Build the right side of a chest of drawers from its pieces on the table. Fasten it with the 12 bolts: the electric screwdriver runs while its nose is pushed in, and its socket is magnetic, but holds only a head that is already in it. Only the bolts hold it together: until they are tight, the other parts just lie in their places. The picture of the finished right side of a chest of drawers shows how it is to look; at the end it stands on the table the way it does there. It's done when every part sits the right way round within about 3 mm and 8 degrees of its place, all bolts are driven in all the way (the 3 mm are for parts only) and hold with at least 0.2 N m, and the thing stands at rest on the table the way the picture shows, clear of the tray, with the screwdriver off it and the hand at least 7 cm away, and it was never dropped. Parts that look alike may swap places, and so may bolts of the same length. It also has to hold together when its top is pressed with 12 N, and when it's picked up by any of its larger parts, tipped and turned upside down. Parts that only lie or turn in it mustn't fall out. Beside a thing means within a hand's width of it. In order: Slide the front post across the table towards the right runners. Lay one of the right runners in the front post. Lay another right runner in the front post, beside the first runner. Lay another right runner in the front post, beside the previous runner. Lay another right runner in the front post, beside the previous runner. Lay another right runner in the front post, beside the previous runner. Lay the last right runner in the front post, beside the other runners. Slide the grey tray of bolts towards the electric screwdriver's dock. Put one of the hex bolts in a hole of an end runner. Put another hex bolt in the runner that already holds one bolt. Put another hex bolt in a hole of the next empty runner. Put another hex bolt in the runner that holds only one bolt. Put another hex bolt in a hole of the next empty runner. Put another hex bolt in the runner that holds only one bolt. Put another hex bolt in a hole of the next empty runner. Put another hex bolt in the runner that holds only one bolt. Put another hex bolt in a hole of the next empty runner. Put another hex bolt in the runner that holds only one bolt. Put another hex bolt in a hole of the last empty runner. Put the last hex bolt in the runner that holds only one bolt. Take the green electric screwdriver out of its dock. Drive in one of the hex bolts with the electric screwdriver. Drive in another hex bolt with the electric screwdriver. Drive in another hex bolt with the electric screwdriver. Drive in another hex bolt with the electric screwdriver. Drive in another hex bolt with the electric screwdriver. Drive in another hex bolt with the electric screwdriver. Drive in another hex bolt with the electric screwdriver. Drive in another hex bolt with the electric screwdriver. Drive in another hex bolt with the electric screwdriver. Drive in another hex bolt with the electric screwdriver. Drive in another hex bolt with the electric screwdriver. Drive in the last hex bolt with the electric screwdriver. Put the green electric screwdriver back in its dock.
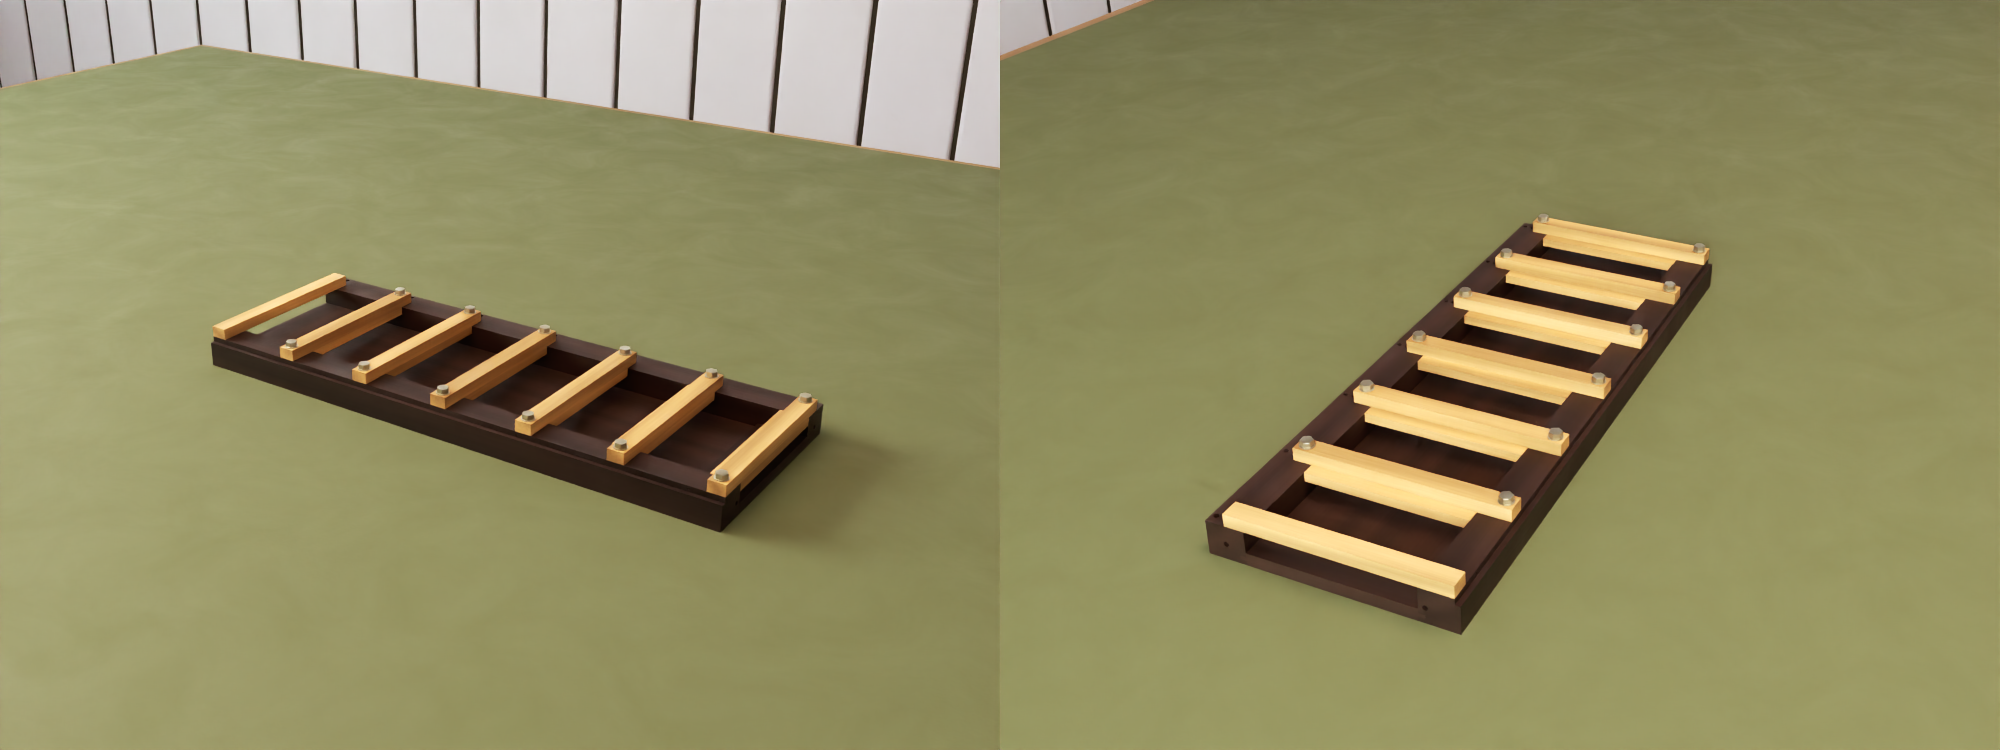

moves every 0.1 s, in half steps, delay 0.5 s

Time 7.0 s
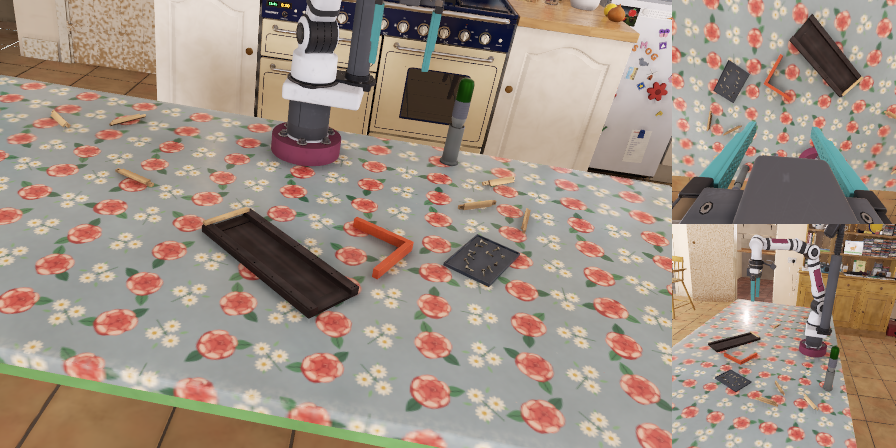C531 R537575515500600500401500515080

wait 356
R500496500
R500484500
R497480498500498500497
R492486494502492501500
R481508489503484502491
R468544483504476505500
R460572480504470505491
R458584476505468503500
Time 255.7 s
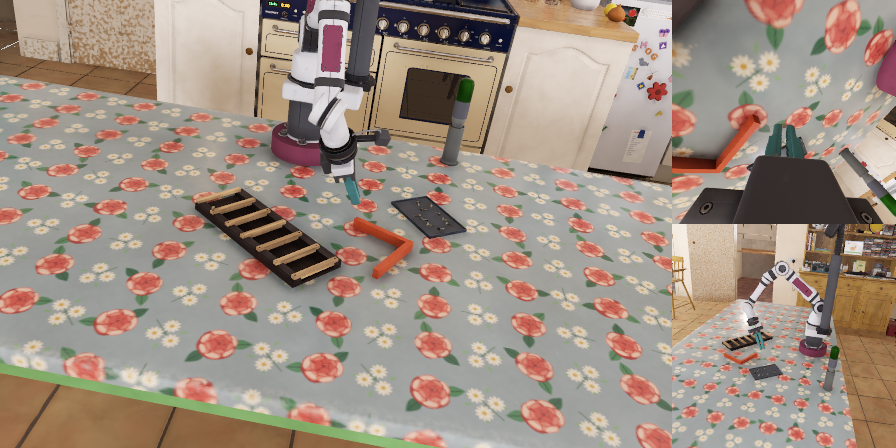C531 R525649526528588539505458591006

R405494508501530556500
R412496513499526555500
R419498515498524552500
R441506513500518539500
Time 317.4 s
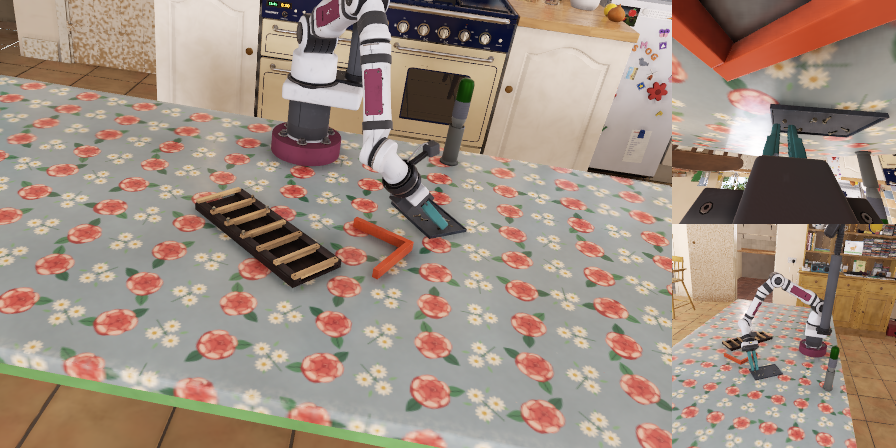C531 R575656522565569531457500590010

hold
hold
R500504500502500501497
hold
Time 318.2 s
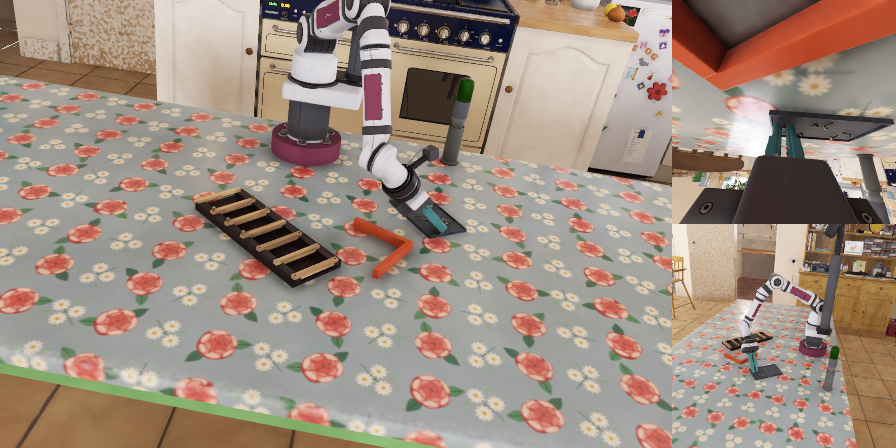C531 R575658522565569531458500591006

hold
R500502500499500502505
hold
R500502500500500500500
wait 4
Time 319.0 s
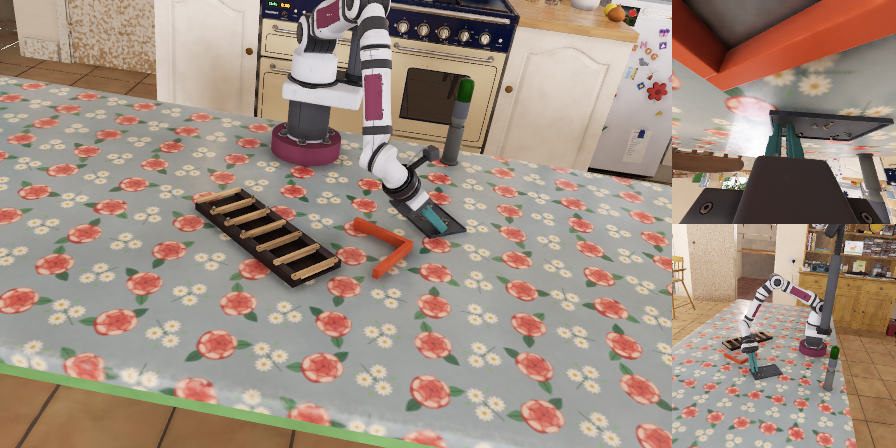C531 R575658522565569531458499591006

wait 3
R500498500
R500488500
R489478498501500506500
R471472493504502512500
R451474486507506522500
R429484481509508533500
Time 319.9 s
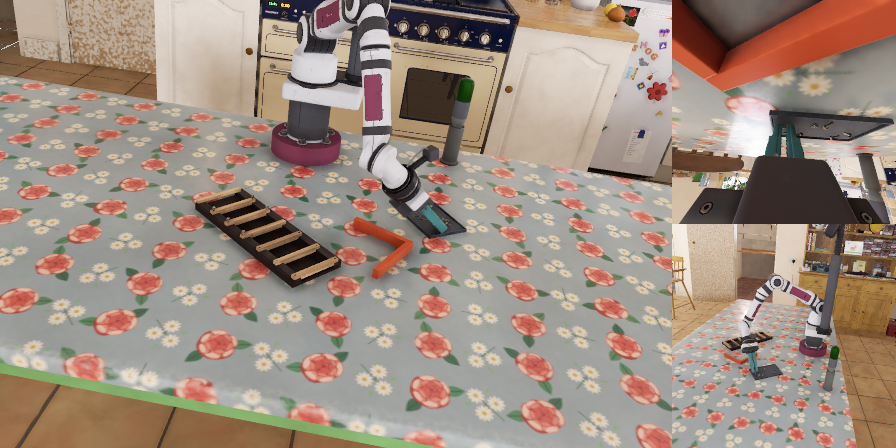C531 R575658522565569531458499591006

R413492475508510542500
R408494476506510548500
R405492476505512554500
R404492481502514554500
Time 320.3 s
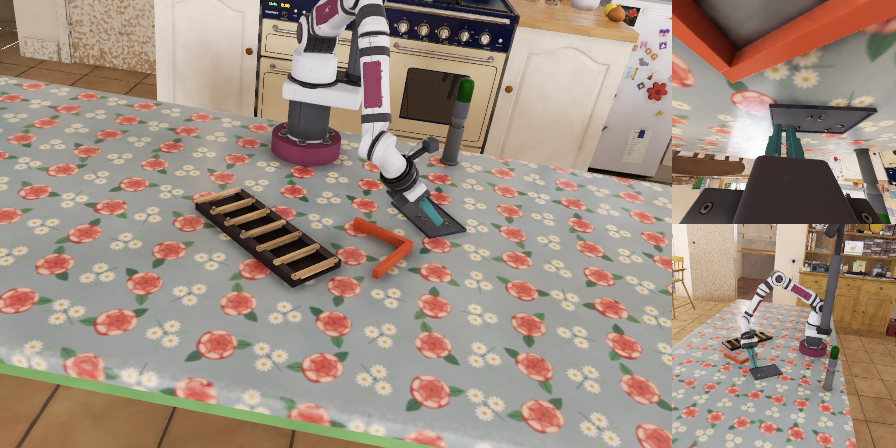C531 R569652520560574531461493592006

R405494484499516555500
R404494485496516555500
R402492487492516558500
R401490486490518558500
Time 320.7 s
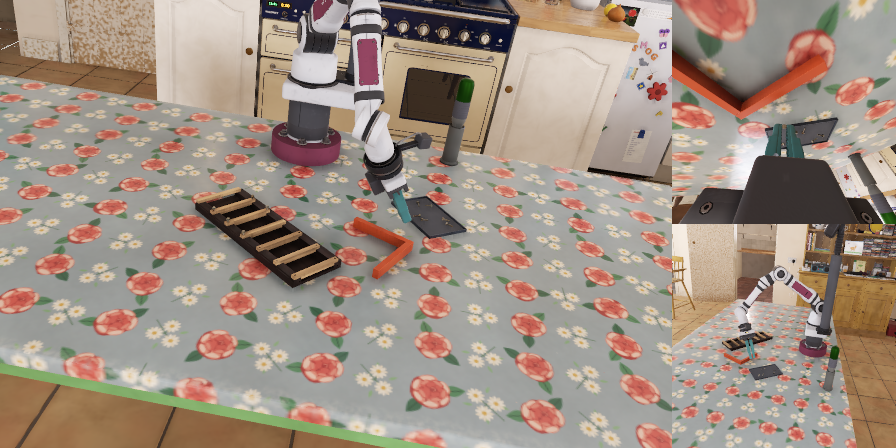C531 R549650515535589531474478594006

R401490486488518557500
R401492489485516558500
R403494490483514556500
R408498493482512551500
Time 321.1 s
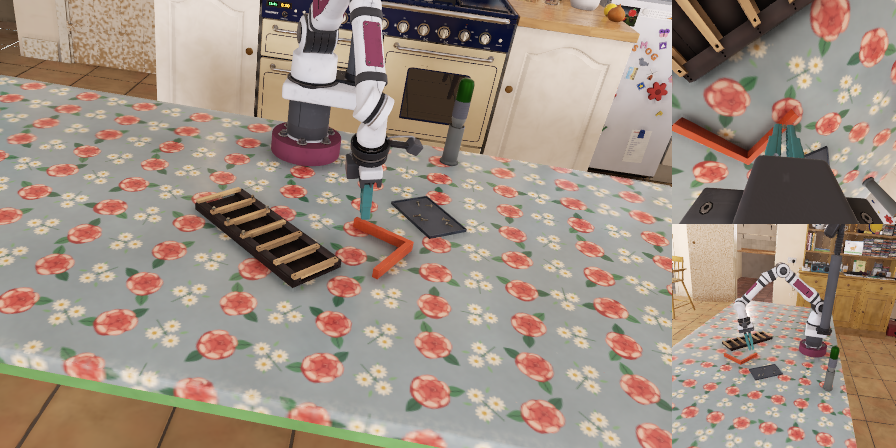C531 R528648512501597525497475597006

R423504496484510542500
R451510498487506530500
R474516499493502517500
R491514499497500508500
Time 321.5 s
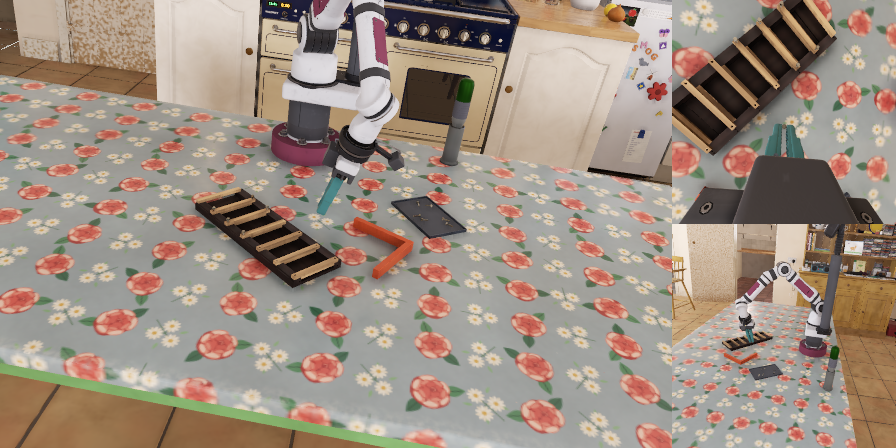C531 R506647509465592518517488598006

R498510499
hold
hold
hold
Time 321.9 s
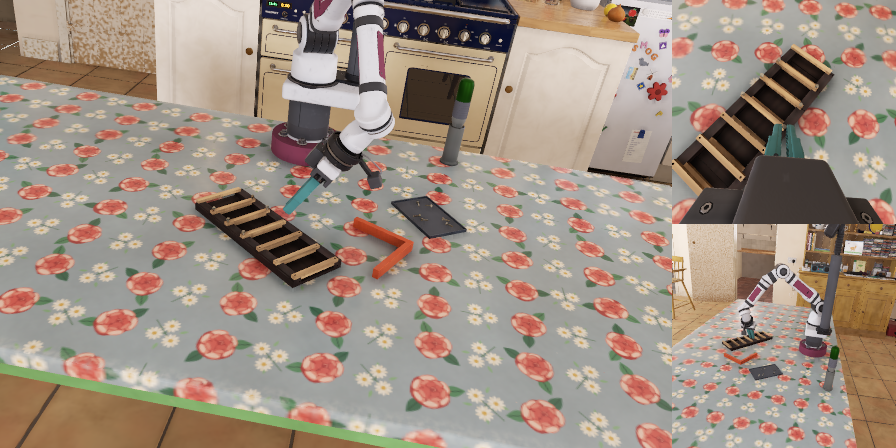C531 R494649509446584512524502597006

hold
hold
hold
hold
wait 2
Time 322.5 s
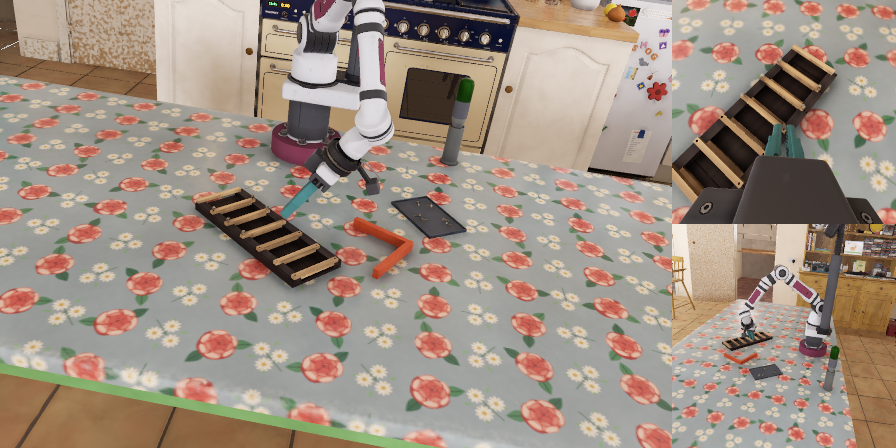C531 R494650508446583511524502597006

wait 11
R500504500
R500508500
R500508500
R500508500
R500506500
R500506500
hold
R500504500
hold
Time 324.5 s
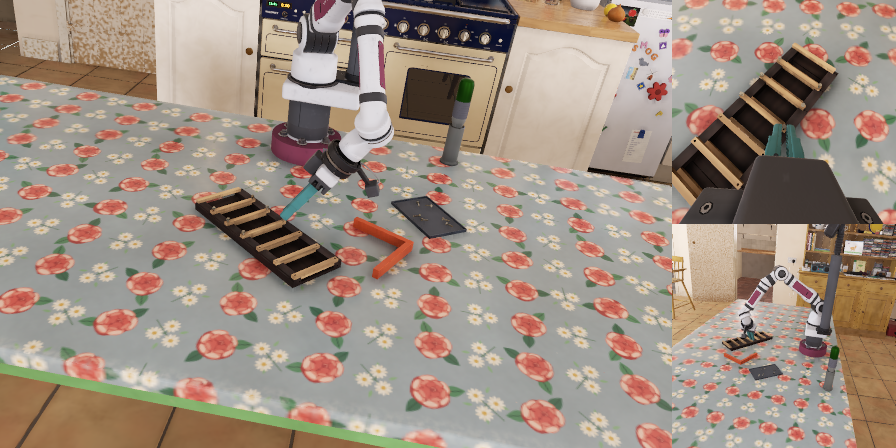C531 R494651509445583511524502597006

hold
hold
hold
hold
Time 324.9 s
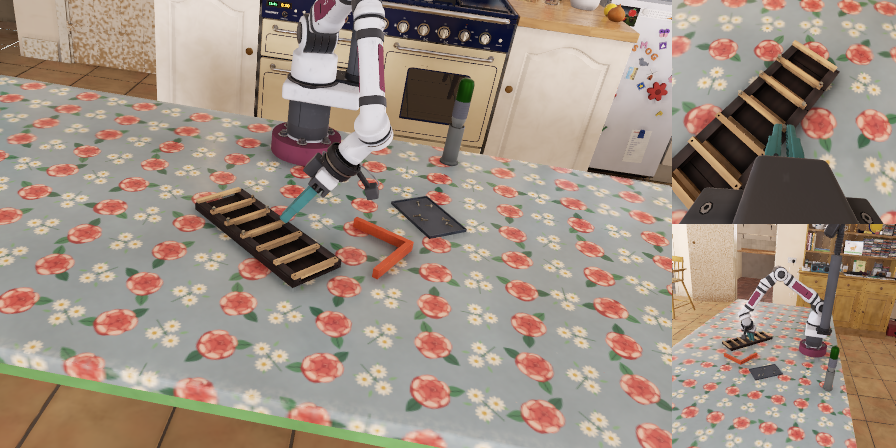C531 R494652508446583511524502597006

hold
R500502500
R500506500
R500506500
R500504500
R500504500
hold
R500504500500500500500
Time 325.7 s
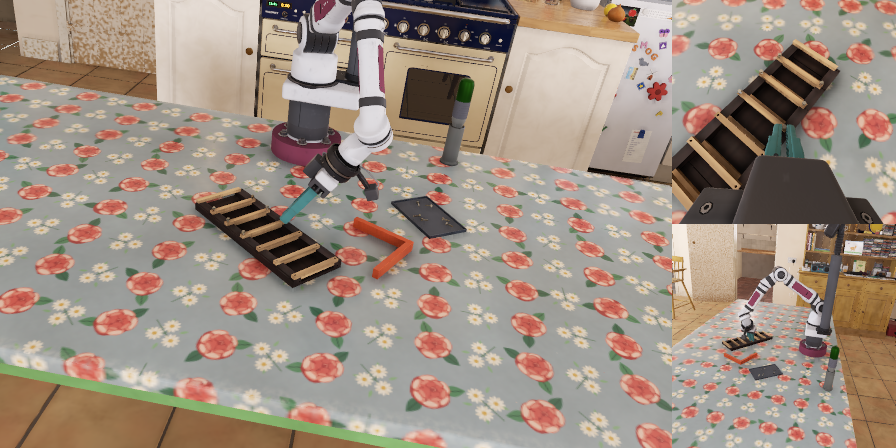C531 R494653509446583511524502597006

hold
hold
hold
hold
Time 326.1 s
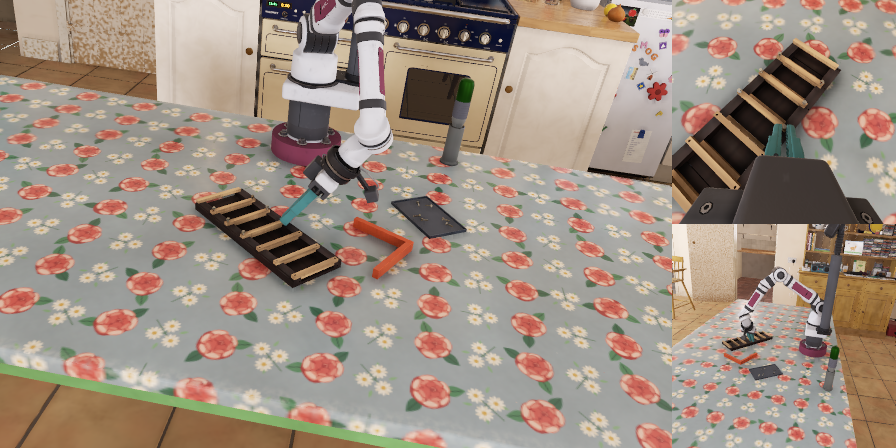C531 R494654508445583511524502597006

hold
R497502501
hold
hold
hold
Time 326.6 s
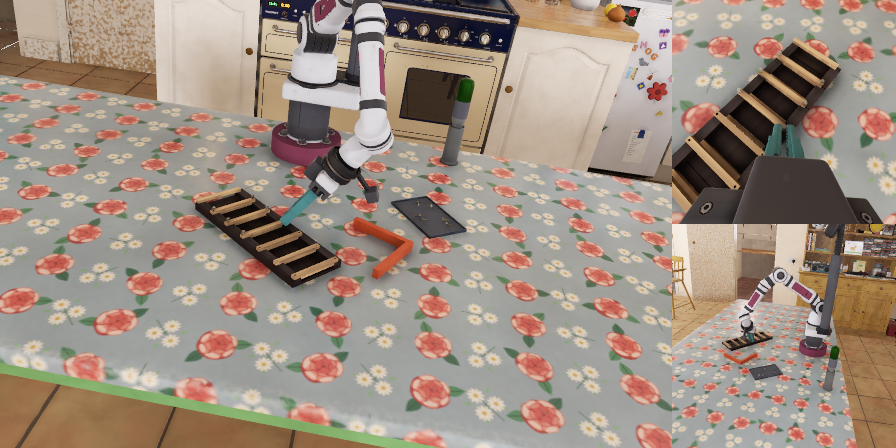C531 R494654508445583511524502597006

hold
hold
hold
hold
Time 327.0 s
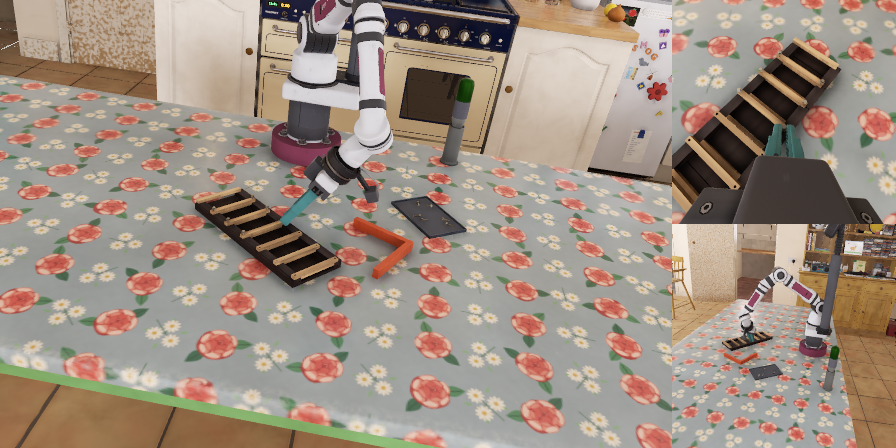C531 R494654508445583511524502597006

hold
hold
hold
hold
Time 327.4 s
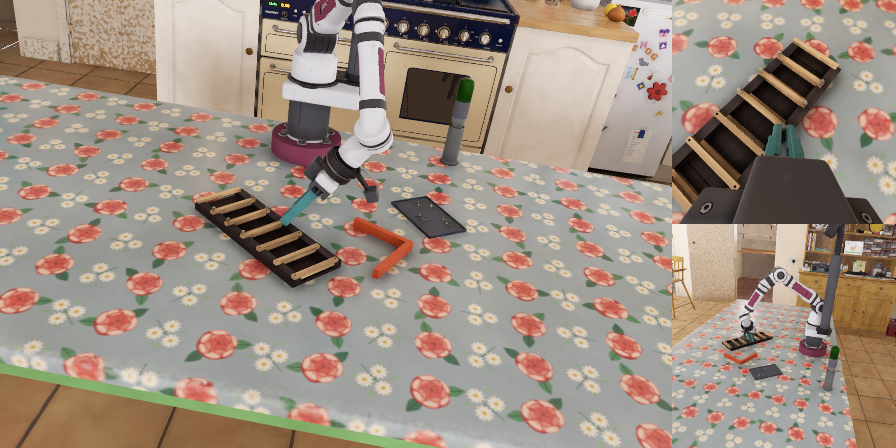C531 R494654508445583511524502597006

hold
hold
hold
hold
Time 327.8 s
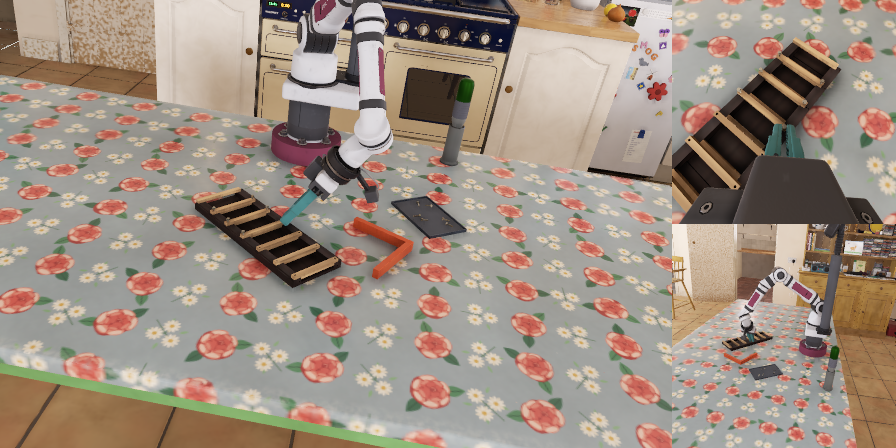C531 R494654508445583511524502597006

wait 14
R497502501500500500514
R497502501500500500506
hold
hold
hold
hold
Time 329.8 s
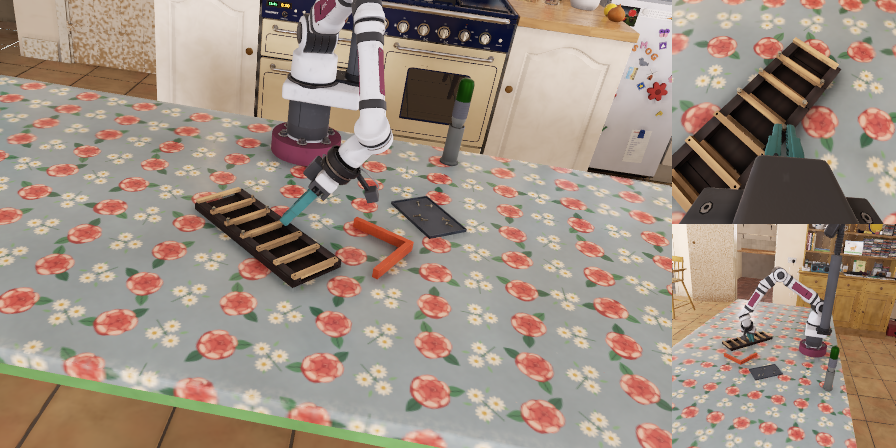C531 R494654508446583511524502597006

R500498500
R500494500
R500486500
R500472500
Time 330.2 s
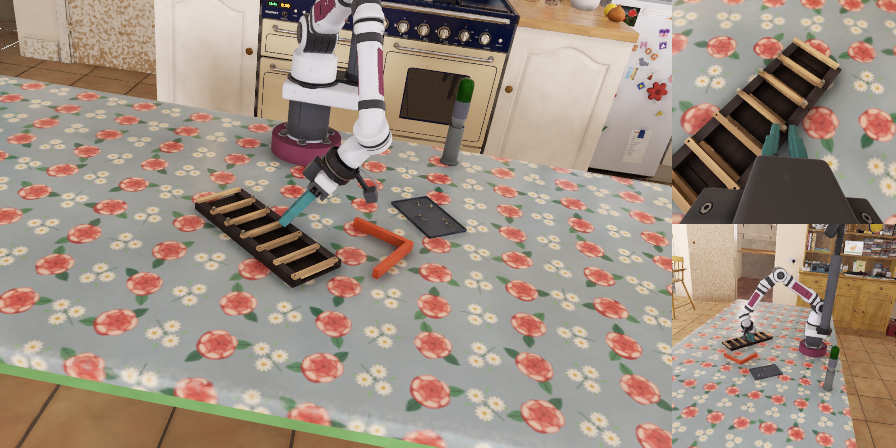C531 R494654508445583511524502597012

R504464501502494501500
R513466502508480503500
R522476503515466506500
R531488504522450507500
R538498504526438508500
